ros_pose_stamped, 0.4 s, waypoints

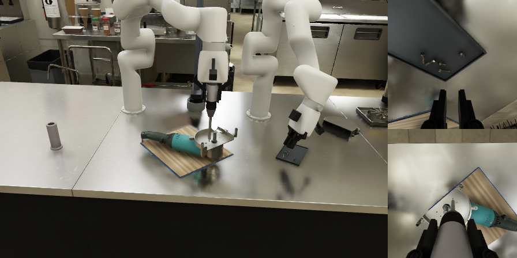R 513 70 286, 19 1 -98, 0 -100 -1, 38. L 452 393 82, 17 -37 -91, 96 25 8, 15. Camera 1468 48 674, -88 -3 -48, -5 100 3
right_pose: {position: {x: 0.5130, y: 0.0699, z: 0.2862}, orientation: {x: -0.995, y: 0.003, z: -0.096, w: 0.005}}
right_gripper: {position: 0.0375}
left_pose: {position: {x: 0.4521, y: 0.3930, z: 0.0816}, orientation: {x: 0.605, y: 0.768, z: -0.095, w: 0.187}}
left_gripper: {position: 0.0150}

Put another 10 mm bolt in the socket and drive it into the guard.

right_pose: {position: {x: 0.5129, y: 0.0699, z: 0.2875}, orientation: {x: -0.995, y: 0.003, z: -0.096, w: 0.005}}
right_gripper: {position: 0.0000}
left_pose: {position: {x: 0.4663, y: 0.4049, z: 0.0792}, orientation: {x: 0.398, y: 0.902, z: -0.063, w: 0.157}}
